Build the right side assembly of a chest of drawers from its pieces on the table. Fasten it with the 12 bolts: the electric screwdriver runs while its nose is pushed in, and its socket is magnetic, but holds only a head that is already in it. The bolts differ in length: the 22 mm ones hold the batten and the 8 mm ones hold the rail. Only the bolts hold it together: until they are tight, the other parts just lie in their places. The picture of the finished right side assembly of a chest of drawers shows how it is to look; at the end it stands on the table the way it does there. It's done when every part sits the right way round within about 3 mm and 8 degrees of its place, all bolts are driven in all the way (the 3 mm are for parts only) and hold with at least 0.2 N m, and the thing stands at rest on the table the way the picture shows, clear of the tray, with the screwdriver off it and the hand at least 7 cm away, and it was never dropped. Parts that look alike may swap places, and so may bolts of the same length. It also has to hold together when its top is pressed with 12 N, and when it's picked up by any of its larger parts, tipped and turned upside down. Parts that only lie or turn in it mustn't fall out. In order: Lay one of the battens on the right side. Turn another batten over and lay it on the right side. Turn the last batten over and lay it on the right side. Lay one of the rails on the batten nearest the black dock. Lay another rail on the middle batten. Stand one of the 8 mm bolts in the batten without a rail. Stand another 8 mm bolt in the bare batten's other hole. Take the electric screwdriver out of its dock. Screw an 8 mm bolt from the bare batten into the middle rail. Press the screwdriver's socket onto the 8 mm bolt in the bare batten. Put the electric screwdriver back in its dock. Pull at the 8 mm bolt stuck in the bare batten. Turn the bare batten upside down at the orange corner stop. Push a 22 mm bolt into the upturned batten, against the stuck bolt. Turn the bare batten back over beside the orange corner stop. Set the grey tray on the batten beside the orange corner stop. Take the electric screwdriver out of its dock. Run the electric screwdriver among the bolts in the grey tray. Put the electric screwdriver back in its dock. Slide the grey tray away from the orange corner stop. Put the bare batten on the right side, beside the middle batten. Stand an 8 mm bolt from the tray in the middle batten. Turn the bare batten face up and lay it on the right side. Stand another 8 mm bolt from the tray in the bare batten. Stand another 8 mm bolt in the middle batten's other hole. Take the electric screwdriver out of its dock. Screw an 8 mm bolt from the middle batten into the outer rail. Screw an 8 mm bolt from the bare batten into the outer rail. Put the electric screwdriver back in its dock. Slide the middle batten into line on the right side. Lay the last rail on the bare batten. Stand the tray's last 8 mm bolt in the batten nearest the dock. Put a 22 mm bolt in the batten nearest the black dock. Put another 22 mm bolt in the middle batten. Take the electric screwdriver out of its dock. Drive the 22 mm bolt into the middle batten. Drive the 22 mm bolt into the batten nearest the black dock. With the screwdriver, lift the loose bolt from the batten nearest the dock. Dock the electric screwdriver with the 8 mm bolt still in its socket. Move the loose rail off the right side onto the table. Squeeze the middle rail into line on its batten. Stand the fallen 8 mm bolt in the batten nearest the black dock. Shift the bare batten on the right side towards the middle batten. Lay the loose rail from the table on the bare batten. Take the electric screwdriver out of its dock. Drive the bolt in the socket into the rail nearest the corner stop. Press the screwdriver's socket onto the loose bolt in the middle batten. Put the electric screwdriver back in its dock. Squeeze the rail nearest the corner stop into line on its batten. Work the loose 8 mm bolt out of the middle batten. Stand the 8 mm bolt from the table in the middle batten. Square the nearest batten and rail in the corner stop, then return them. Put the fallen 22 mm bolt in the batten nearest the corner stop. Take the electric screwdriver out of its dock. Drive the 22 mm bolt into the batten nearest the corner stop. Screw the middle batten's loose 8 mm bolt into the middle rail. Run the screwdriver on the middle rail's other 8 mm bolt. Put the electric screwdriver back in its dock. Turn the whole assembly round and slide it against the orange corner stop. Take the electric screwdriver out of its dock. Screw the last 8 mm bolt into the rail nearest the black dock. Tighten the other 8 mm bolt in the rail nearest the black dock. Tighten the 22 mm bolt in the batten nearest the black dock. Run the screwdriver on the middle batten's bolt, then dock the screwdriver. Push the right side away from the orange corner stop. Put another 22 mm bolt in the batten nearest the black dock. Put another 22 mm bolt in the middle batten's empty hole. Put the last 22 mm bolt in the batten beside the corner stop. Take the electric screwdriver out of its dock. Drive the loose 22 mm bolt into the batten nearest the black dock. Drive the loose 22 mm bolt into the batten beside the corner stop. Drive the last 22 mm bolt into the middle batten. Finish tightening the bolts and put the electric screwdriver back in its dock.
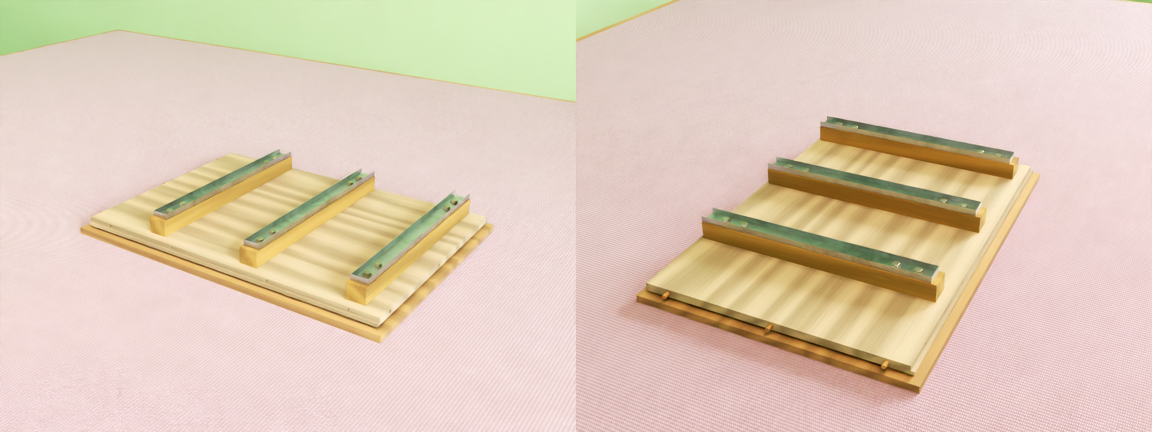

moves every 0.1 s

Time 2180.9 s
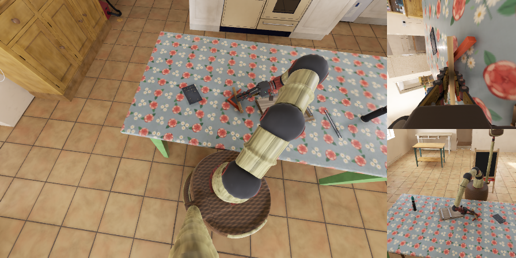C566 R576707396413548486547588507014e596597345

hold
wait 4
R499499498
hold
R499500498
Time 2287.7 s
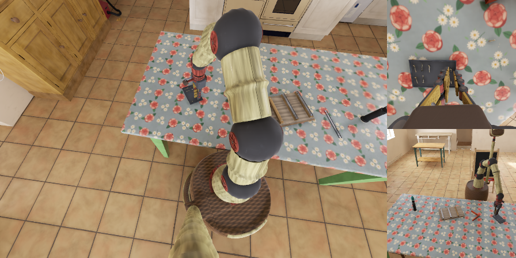C566 R508704398501600500546500411011e525557330

R501502500
R501500500
hold
hold
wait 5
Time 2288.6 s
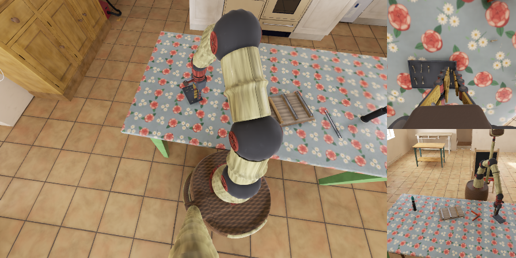C566 R508705398500600500546500411011e525558330

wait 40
R500499499
R500500499
R500502499
R500504500
R500507500501501500500
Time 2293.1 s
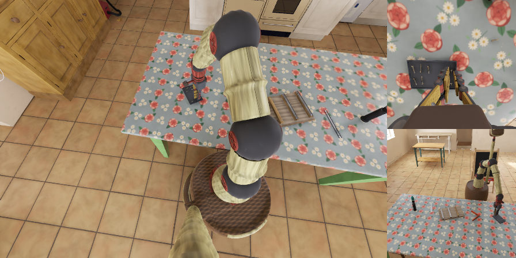C566 R507707399500600500546500411011e524559331

R500507500
R500505499
R500502500500500500500
R500501500
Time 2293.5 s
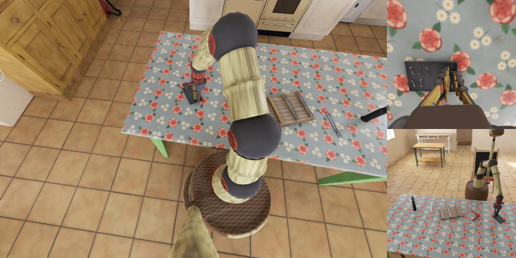C566 R507710399500600501545501411011e524560332

R500500501
R500499502
R500500502
hold
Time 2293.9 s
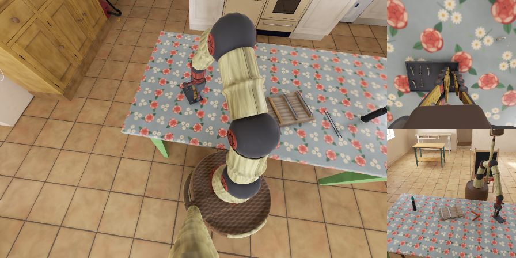C566 R507710400500600501545501411011e524561333

R501500500
R501500500
R500500499
R500500499
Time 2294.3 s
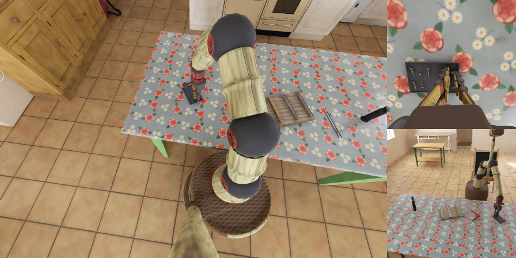C566 R507711400500600501545501411011e523561334

hold
R501499499
hold
hold
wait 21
